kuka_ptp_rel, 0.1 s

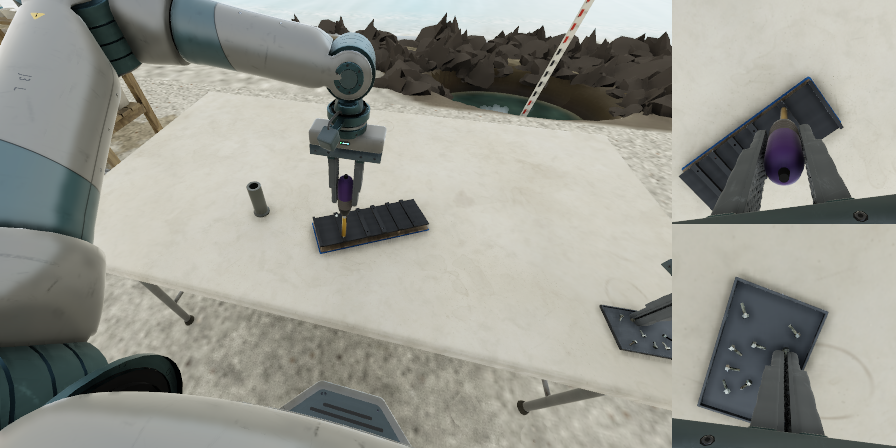R joints 69 82 -81 102 -95 79 -84, 482 -575 775, 0 0 -100, 97 26 0, 2. L joints 109 29 -104 114 103 -79 82, 529 97 936, 1 0 -100, -1 100 0, 33. Torso joints 612. Base. Head 14 50. Camera 128 17 1333, 62 16 -77, 24 -97 0

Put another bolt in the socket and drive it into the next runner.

R: GRIP(0.3)
L: PTP_REL {A1 -0.03, A2 -0.03, A3 0.00, A4 -0.20, A5 0.01, A6 -0.03, A7 -0.16}
L: GRIP(0.1)
